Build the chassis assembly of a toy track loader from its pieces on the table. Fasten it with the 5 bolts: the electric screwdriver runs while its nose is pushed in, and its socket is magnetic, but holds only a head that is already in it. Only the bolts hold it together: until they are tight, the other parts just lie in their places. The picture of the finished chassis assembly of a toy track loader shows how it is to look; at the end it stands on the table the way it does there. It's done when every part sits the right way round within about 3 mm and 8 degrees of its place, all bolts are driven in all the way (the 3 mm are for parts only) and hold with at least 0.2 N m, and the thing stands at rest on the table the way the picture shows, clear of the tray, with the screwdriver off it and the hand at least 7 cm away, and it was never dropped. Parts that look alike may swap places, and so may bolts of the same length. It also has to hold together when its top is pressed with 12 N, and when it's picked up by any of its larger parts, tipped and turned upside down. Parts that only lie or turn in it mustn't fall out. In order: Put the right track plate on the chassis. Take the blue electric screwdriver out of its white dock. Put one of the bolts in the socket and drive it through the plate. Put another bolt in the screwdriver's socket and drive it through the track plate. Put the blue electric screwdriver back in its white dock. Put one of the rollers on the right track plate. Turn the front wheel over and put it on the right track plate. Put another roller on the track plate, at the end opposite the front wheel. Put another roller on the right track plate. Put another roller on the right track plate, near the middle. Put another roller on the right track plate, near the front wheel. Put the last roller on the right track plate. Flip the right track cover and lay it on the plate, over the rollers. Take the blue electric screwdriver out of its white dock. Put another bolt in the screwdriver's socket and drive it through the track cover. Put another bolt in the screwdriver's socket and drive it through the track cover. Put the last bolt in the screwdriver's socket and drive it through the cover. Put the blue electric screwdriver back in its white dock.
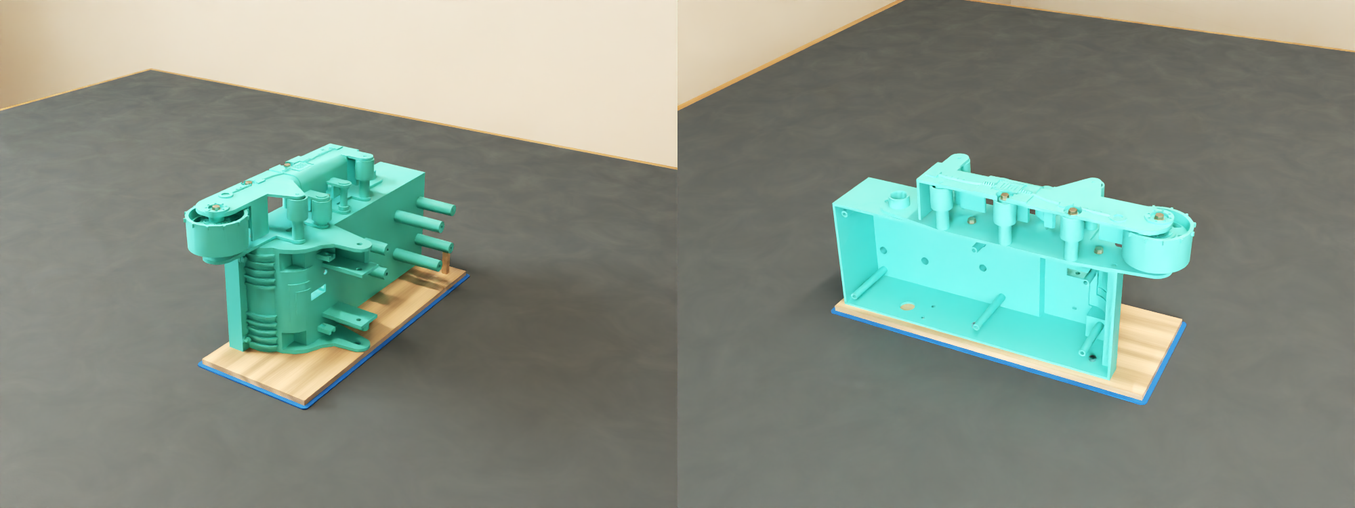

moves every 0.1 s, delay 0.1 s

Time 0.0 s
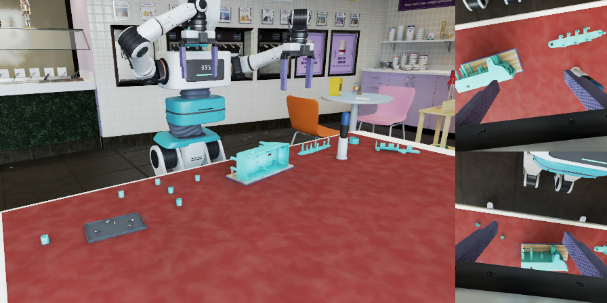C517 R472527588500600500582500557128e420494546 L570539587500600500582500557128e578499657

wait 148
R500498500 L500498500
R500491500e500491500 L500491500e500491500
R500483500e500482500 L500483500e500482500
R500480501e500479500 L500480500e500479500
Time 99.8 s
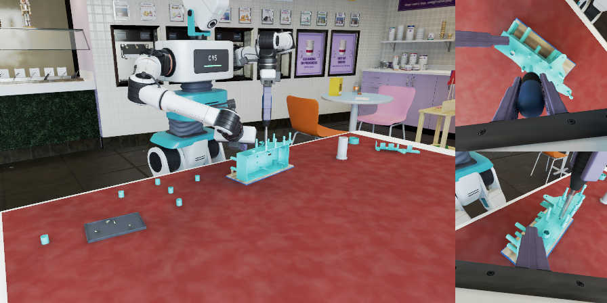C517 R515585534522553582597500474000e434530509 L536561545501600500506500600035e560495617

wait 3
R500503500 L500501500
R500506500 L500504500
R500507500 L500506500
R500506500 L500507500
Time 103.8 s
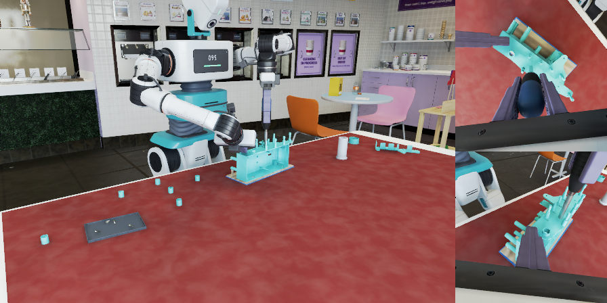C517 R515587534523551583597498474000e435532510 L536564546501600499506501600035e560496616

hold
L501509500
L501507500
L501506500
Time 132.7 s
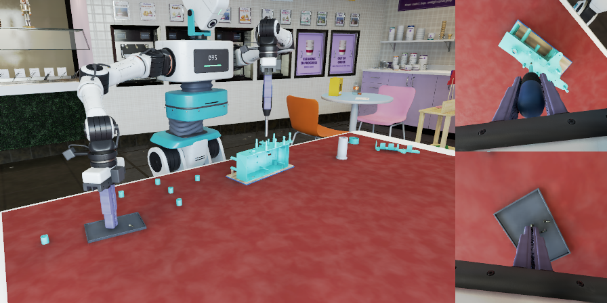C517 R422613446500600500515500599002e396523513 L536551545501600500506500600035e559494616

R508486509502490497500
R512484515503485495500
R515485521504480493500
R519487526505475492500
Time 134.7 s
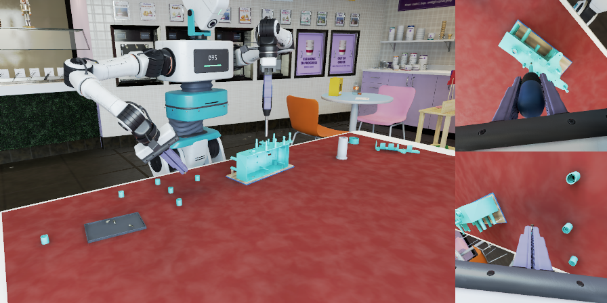C517 R465596508547574548421560484002e380518521 L536551545501600500506500600035e559494616

R523495531492479477500
R522495530491480475500
R521495531491480475500
R521494531491481475500
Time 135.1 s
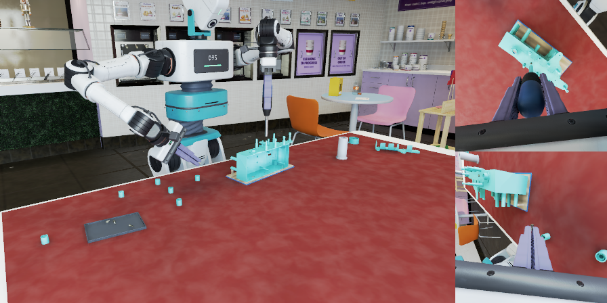C517 R475594522555562556457578455002e380520521 L536551545501600500506500600035e559494616

R521493531490483474500
R521492531489484474500e504503497
R521493531489485473500
R522493531489486473500 L499498501500501500500
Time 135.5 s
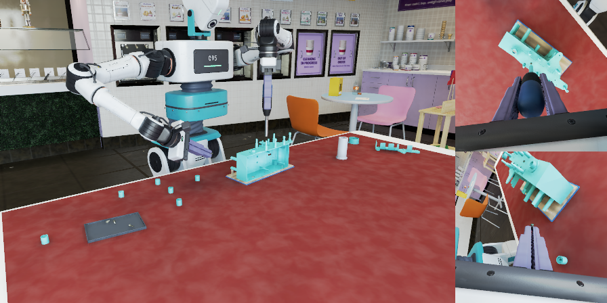C517 R485591536561548563503578437002e382522520 L536551545501600500506500600035e559495616

R522494532488487473500 L495498505500504500500
R522493531488488472500 L490497511500508500500
R521492530488490471500 L483496517500514500500
R520493530487491471500 L476494523500520500500
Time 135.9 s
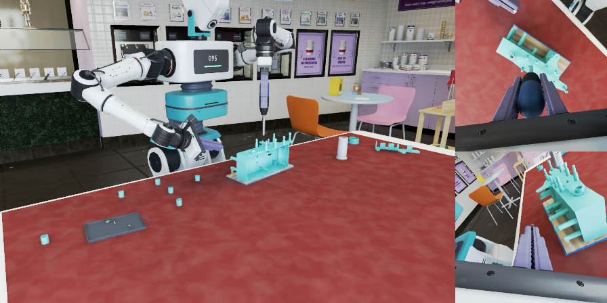C517 R494588550566532568545556430002e386528518 L533551549501600499515501599035e560494617

R520493530487492472500 L470492530501526500500
R520494528488494473500 L468492534501528500500
R519495526489496477500 L470497532501526501500
R517496524491497482500 L475501527501522501500
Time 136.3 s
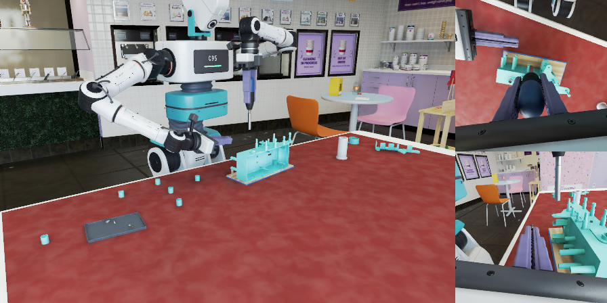C517 R503586563568517571569518430002e391537518 L520548562501600499552501586035e563493621

R515498519494498487500 L482504519501516501500
R511499513496498492500 L488505512501510500500
R508499508498499496500 L494505505
R505500505 L498504501500501500500
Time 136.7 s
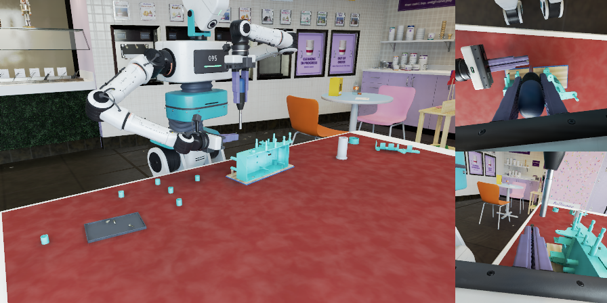C517 R509584571568510572573500431002e395544519 L512550569501600499569500573035e565494622

L500502500
R500500501
L500500500
hold
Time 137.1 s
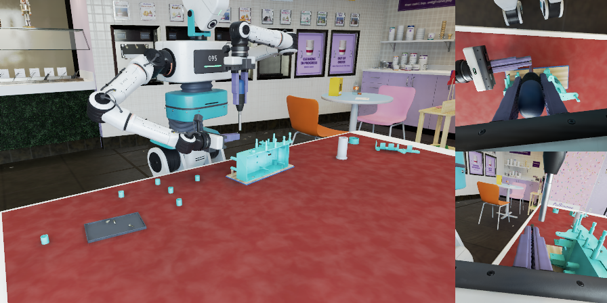C517 R510584572569510572573499431002e396545520 L512551569501600499569500572035e565495622

L500499500
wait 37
L498500502
L496501505
L495502506
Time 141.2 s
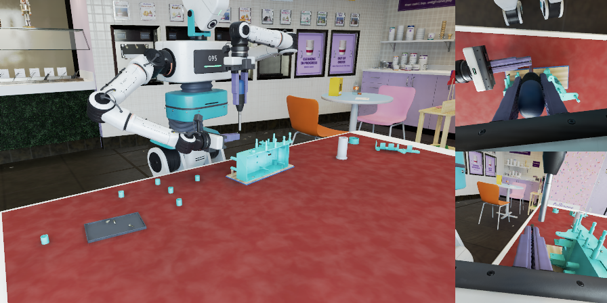C517 R510584572569510572573499431002e396545520 L512551569501600499569500573035e565495622

L495502505
L496502503501500501500
L498501501
L500501500
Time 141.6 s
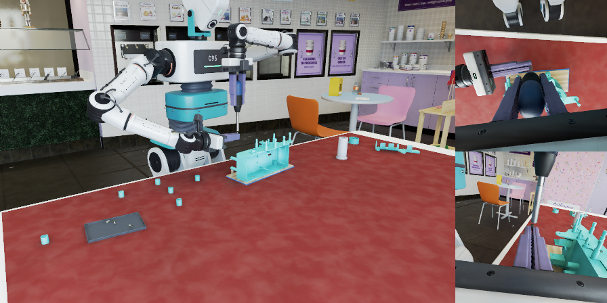C517 R510584572569510572573499431002e396545520 L510553571500600500569500572035e565496621

L500502500
L500503500
L500503500
R500499500 L500503500
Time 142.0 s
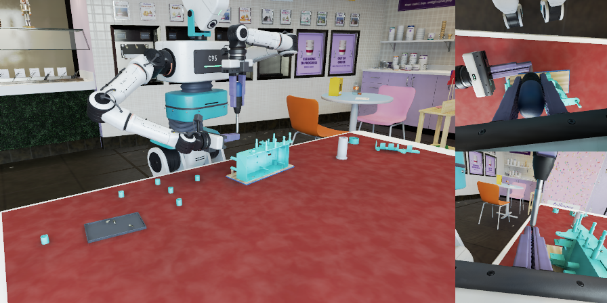C517 R510585572569510572573499431002e396545520 L510554571500600500569500573035e565496621

L500504500
L500504500
L500504500
L500505500
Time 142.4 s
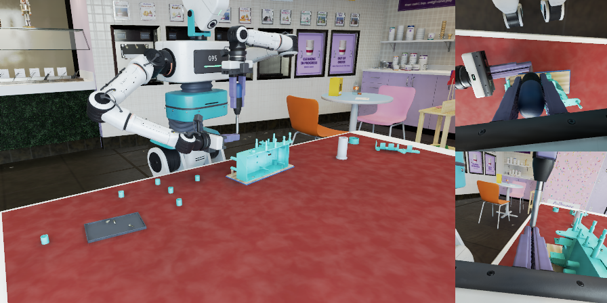C517 R510585572569511572572499431002e396545519 L510555571500600500569500573035e565497621

L500506501
R500497501
hold
L499502500
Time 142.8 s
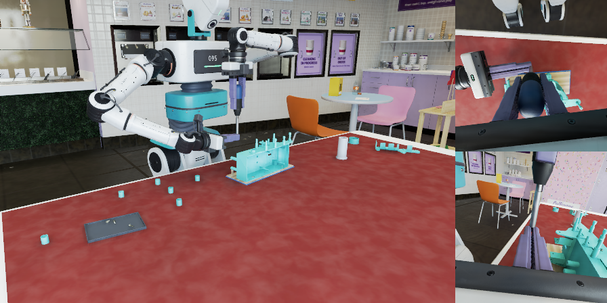C517 R510585572569511572572499431003e396545519 L510556571500600500569500573035e565498621

L499501500
L500500500
L500499500
L500498500
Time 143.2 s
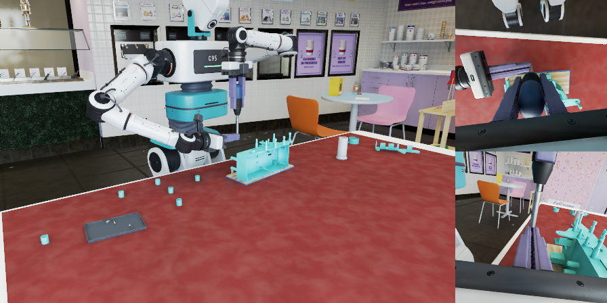C517 R510585572568511572573499431003e396545519 L510555571500600500569500573035e565497621

L499498500
hold
hold
hold
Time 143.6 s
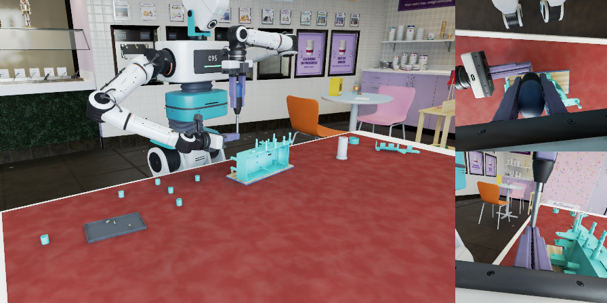C517 R510584572568510572573499431002e396545519 L510555571500600500569500573035e565497621

hold
hold
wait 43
R500500500500500500515
R500500500500500500510
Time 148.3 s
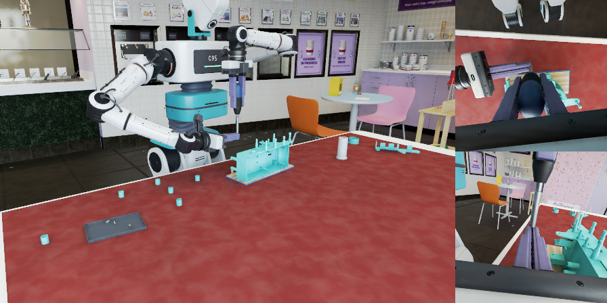C517 R510584572568510572573499431002e396545520 L510555571500600500569500573035e565497621

hold
hold
hold
hold
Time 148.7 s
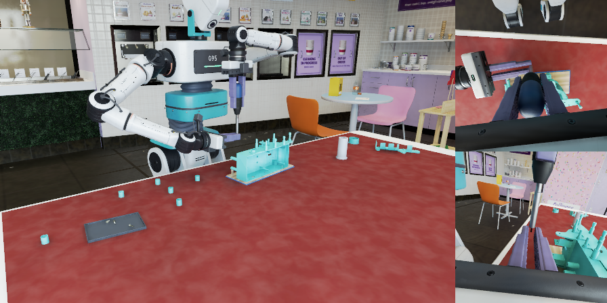C517 R510584572568510572573499431012e396545520 L510555571500600500569500572035e565497621

R499500499
R497500497 L500498500
R495500494 L500497500
R494499489499500501500 L499496500
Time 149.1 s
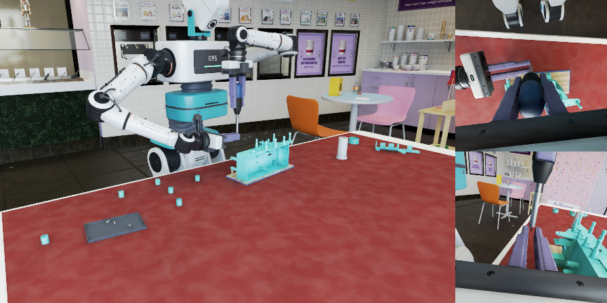C517 R509584571569510572573499431012e395545520 L510555571500600500569500573035e565497621

R495498483497499503500 L500493500
R496498476495498504500 L503489500
R499498469493497506500 L509486499
R503498463490496508500 L515484497
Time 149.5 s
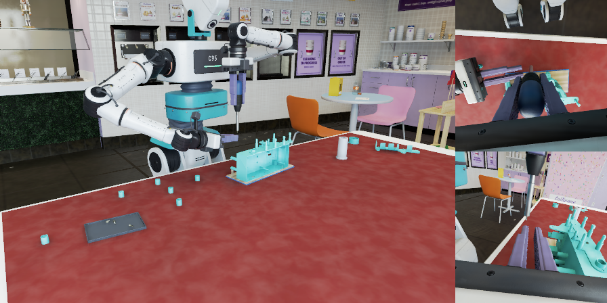C517 R507584564567516572574499432012e394541518 L510552571500600500569500573035e565496622

R507497459489495510500 L524483495e507491511
R510498457488495511500 L534483493
R511500460488495510497 L543487492500500499500e510490517
R510502467489496509500 L548492491e510490519
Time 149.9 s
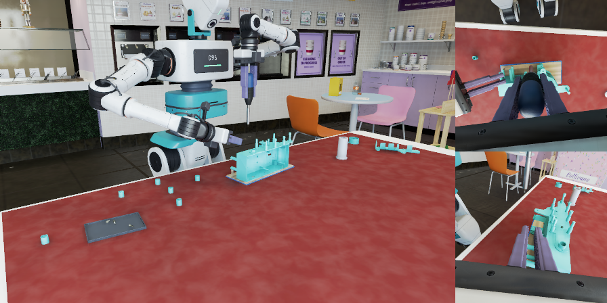C517 R511583544557540572579499438012e401534513 L523544569500600500569500572035e568493626

R509503476491497507500 L549499490
R507504484494498505497 L547506490
R504506491497499503500 L542513492499500499500
R503506496 L535518493
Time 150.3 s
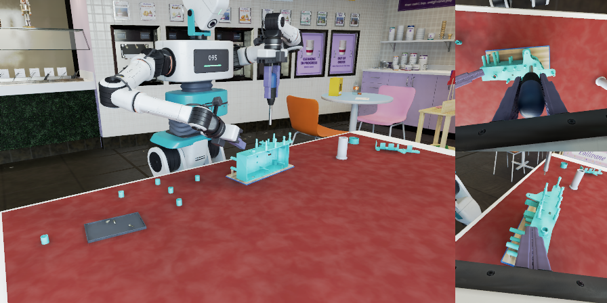C517 R514584534549553569582500442000e411532510 L545545565500600500569500572035e572492632

L525522495
R500502500 L516522497
L508518498
L503512499
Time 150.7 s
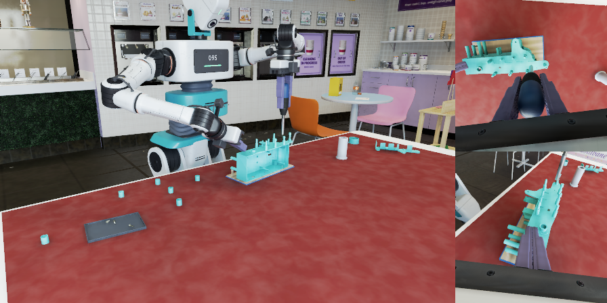C517 R515586533549553569582500442000e412533510 L555555563501600499569500572035e575498635

L501505499
L500501499
hold
hold
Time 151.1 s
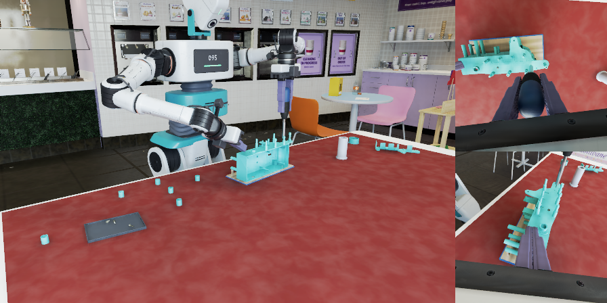C517 R515586533549553569582500442000e412533510 L555558563501600499569500572035e575500635

hold
hold
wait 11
L500500501
L500502501
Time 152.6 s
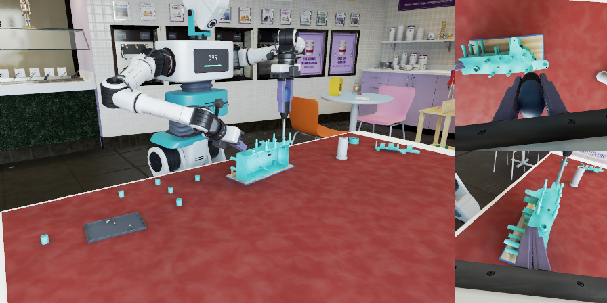C517 R515586533549553569582500442000e412533510 L555558562501600499569500572035e575500635

L500503500
L500503500
L500502500
L499502500
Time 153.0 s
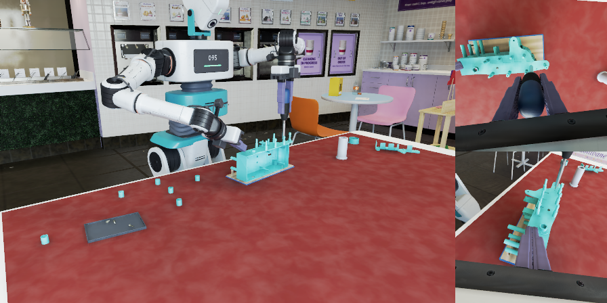C517 R515586533549553569582500442000e412533510 L555559563501600499569500572035e576500635

hold
L500500500
L500500500
L500501500
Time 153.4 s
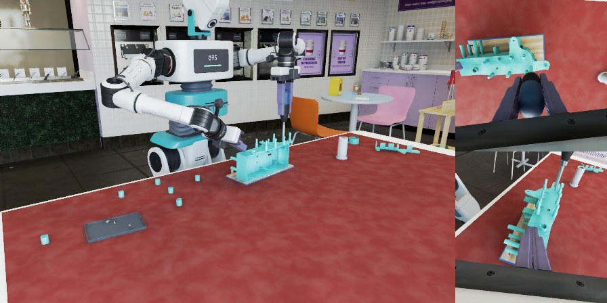C517 R515586533549553569582500442000e412533510 L555560562501600499569500572035e576501635

L500503500
L500504500
L500504500
hold
hold
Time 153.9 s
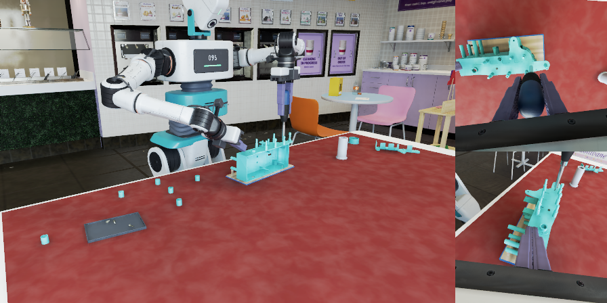C517 R515586533549553569582500442000e412533510 L555561562501600499569500572035e576501635

hold
L500503501
hold
L501500501501499500500
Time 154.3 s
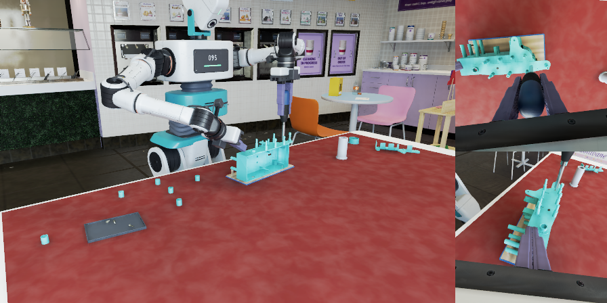C517 R515586533549553569582500442000e412533510 L555561562501600498569501572035e576501635

L501498501
hold
hold
hold
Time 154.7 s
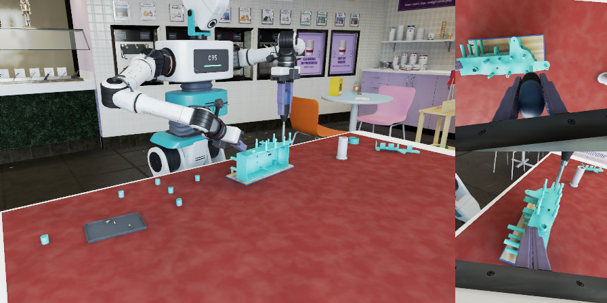C517 R515586533549553569582500442000e412533510 L555560562500600499568500573035e576501635

L500500500
L500501500
L500501500
L500501500
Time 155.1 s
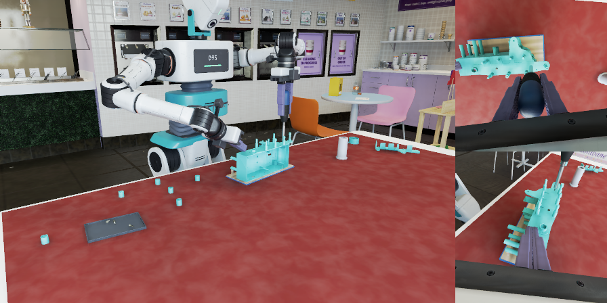C517 R515586533549553569582500442000e412533510 L555561563501600499568500573035e576501635

L500501500
hold
hold
hold
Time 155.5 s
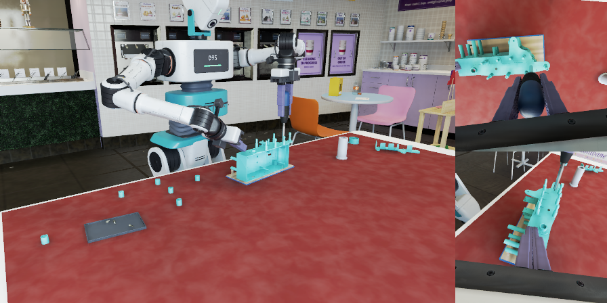C517 R515586533549553569582500442000e412533510 L555562563501600499568500573035e576502635

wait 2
R500501501 L500501500
R500504501 L500503500
R500506500 L500506499
R500507499 L500507499
R500506500 L500507500
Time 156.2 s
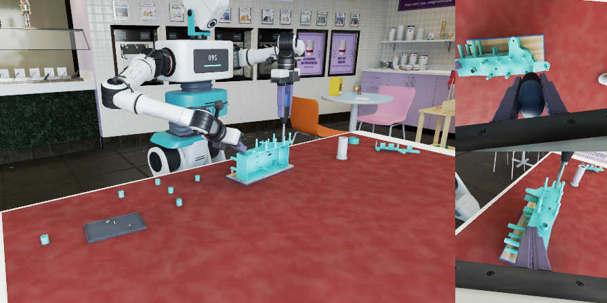C517 R515587534549553569582500442000e412533510 L555562563501600500568500573035e576502635

R500507500 L500507500
R500508500 L500508499
R499509500 L500509499
R499510500
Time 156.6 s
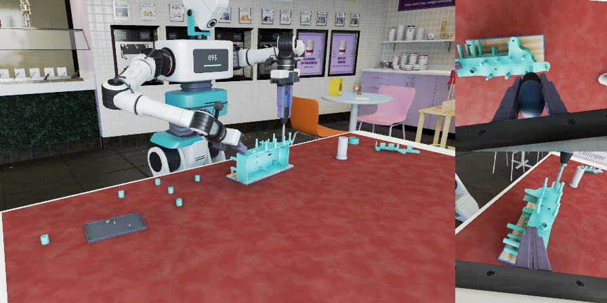C517 R515587534550552569582499442000e413534510 L555563563501600499568500573035e576502635

L500509499
R498511499 L500510499
L500510499500500501500
hold
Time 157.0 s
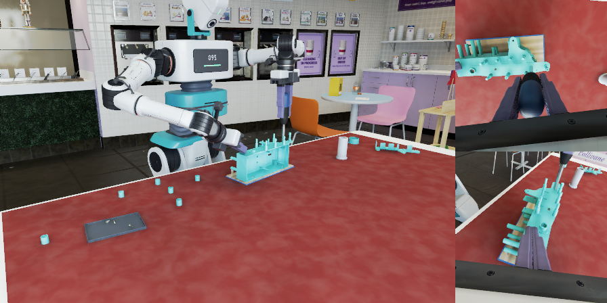C517 R515587534550552570582499442000e413534511 L555563563501600499568500573035e576502635

hold
L500510499
hold
L500510499
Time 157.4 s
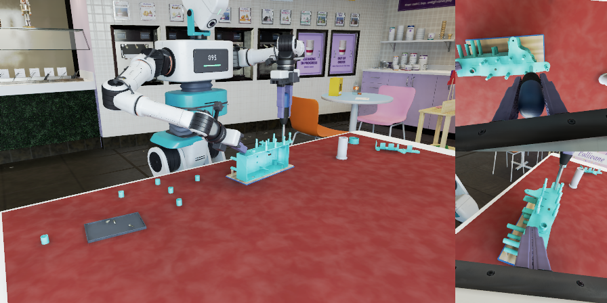C517 R515587534550551570582499442000e413535511 L555563563501600499568500573035e576503635

R498512500
hold
L500510499
hold
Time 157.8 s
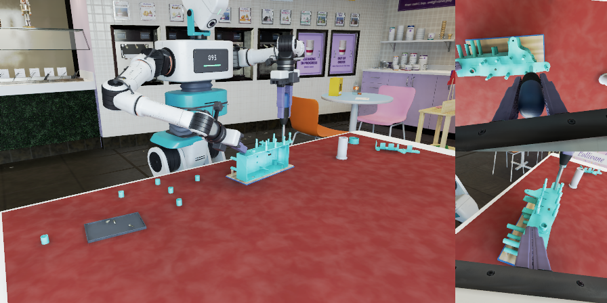C517 R515587534550551570582499442000e413535511 L555563563501600499568500573035e576503635

L500510499
L500511499
hold
hold
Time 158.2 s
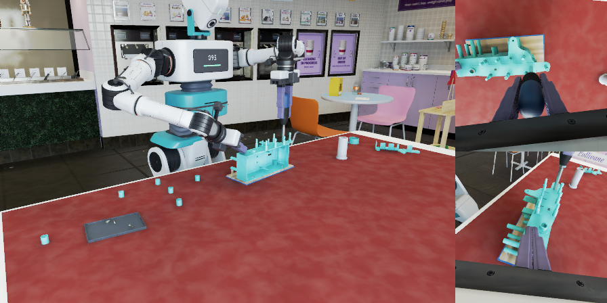C517 R515587534550551570582499442000e413535511 L555563563501600499568500573035e576503635

hold
hold
hold
hold
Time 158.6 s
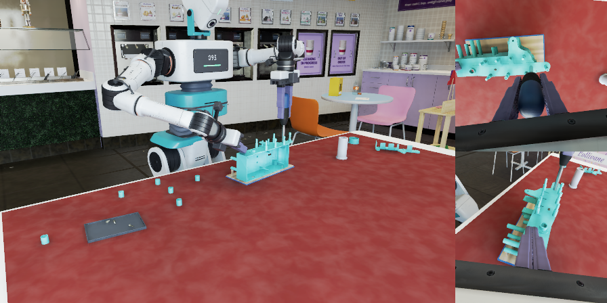C517 R515587534550551570582499442000e413535511 L555564563501600499568500573035e576503635

L500511499
hold
hold
hold
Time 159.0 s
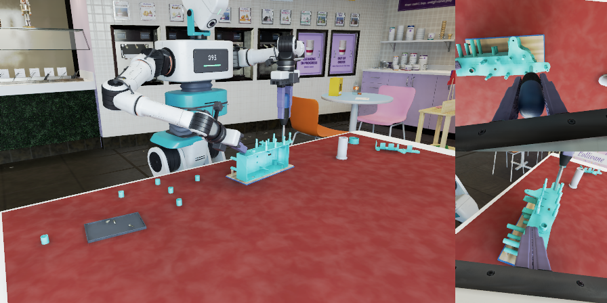C517 R515587534550551570582499442000e413535511 L555564563501600499568500574035e576503635

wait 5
L500510499
L500508499
L500507499
L500504499
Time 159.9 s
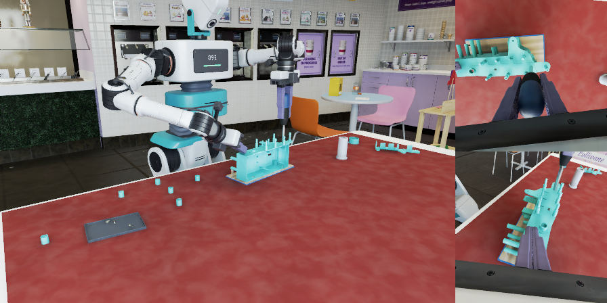C517 R515587534550551570582499442000e413535511 L555564563501600499568500573035e576503635

R498511499 L500501499
R498510499 L500498499
R498507500 L500497499
R498504500 L500495499
